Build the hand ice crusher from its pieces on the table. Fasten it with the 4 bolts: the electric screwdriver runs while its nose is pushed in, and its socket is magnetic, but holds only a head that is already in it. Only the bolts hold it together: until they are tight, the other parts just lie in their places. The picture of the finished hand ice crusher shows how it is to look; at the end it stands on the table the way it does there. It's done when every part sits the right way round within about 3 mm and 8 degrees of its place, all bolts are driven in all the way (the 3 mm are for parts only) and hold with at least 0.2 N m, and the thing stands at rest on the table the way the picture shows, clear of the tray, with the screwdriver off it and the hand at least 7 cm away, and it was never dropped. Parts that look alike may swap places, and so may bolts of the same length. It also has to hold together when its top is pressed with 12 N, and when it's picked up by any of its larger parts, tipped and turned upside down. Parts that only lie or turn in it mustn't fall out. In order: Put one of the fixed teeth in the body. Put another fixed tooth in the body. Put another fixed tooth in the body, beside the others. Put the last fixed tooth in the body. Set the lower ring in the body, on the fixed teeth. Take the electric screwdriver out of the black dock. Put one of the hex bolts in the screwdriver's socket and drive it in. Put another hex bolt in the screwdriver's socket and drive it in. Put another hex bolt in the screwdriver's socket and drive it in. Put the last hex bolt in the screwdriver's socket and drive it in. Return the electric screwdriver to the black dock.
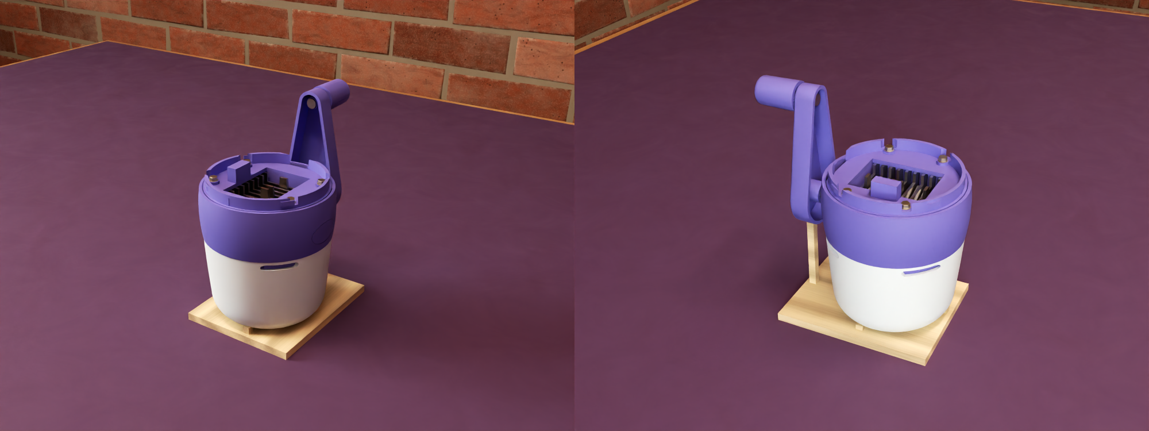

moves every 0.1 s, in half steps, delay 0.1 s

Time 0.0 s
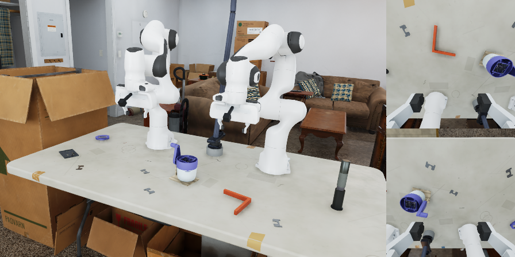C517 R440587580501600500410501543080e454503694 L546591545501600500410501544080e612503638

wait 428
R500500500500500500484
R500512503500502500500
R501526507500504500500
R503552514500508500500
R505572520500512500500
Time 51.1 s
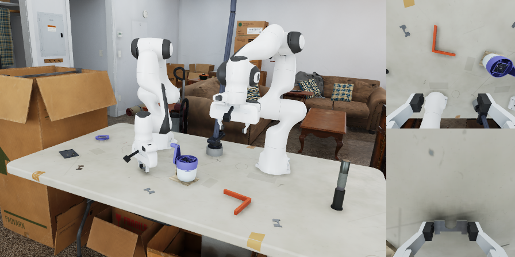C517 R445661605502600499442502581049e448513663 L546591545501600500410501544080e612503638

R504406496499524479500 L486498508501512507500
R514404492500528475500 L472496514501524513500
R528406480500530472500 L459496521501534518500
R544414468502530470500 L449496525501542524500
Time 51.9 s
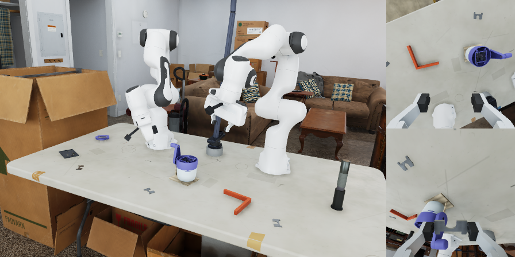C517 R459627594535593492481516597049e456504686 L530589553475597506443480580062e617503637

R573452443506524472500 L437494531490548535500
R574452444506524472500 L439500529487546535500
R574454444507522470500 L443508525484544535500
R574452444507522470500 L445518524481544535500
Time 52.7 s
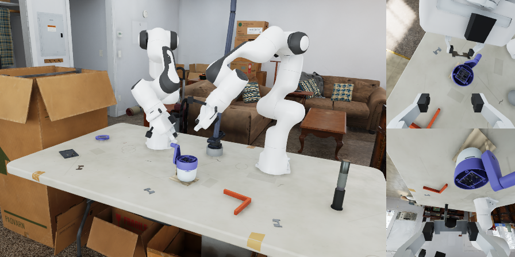C517 R490606570564575484520504598049e455506678 L505595564436575514515494599062e613502626

R531480475504508484500 L479520504489516517500
R517488483503506492500 L486512503493508510500
R509494492501502496500
hold
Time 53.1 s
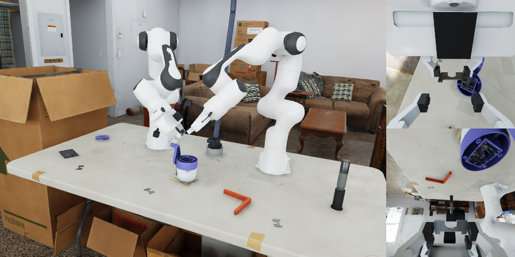C517 R494603566568571483524500597049e455507676 L502597564431571515523501597062e610503623

L501500501500500500500
hold
L500500500
hold
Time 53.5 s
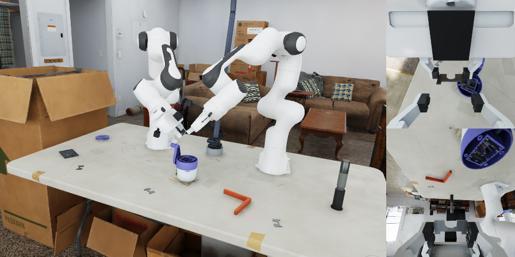C517 R494603566569570483524500597049e455507676 L502597564431571515523501597062e610503623

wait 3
L499500501
L491504503
L484508504
L482510504
L482510504
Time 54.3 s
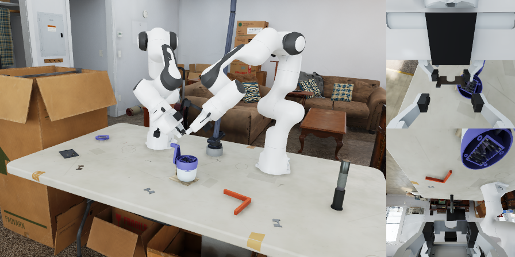C517 R494603566569570483524500597049e455507676 L500599565431571515523501597062e608503621

L486510503
L491510503501500499476
L496504501
L497502500500500500500
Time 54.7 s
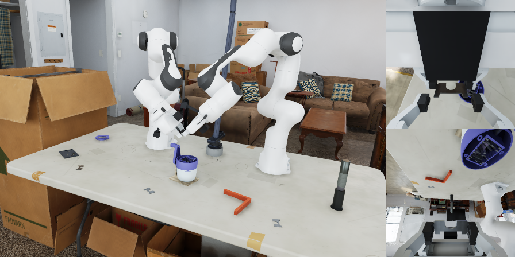C517 R494603566569570483524500597049e455507676 L497601565431571516523500597062e606503620

L500500500
hold
hold
hold
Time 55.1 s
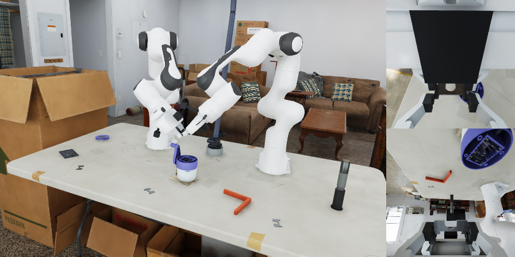C517 R494603566569570483524500597049e455507676 L497601565431571516523501597049e606503620

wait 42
R500500500500500500515
R500500500500500500513
hold
hold
R496498501 L503498500499500499500
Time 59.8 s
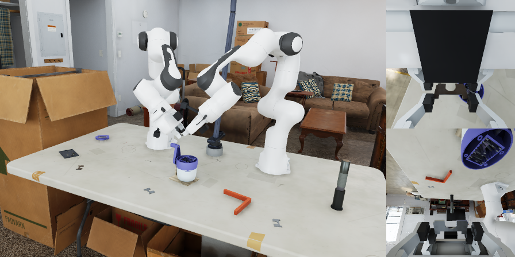C517 R494603566569570483524500597062e455507676 L497601565431571515523501597049e606503620

R489488503 L513494502496502496500
R474476505 L518496507490506487500
R455466511501500504500 L515516521483514472500
R435466516503500509500 L508540537476522459500
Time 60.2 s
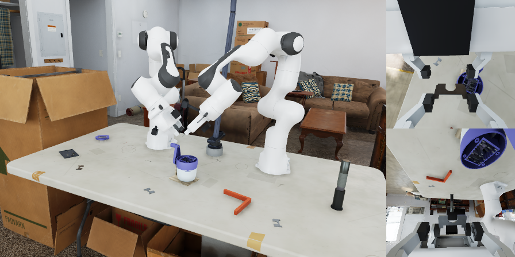C517 R489599568568571483524500597062e455505680 L500601567440579514528504596049e608503622

R421472522503500514500 L507552544474526453500
R411482526504500518500 L508554548474528450500
R409494530505500520500 L508554548476530447500
R408506532505500520500 L507556544479530450500
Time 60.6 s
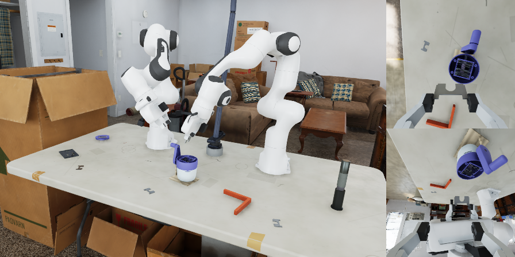C517 R471595573559579485524500597062e455504687 L502612577474596506549507587049e603503621

R408516532505500520500 L507560533485526459500
R408522532507500521500 L507560524490520470500
R411526532507498521500 L504560516495512480500
R411528532504498521500 L503556509497506489500
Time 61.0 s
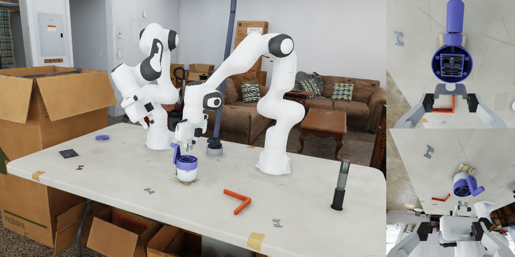C517 R452599580548587488524500597062e454503690 L503625582498600500562501578049e594506615

R413530532504500521500 L500546503
R418526530505500520500 L500530500
R430522526505500517500 L500514500
R442520521503500514500 L500504500
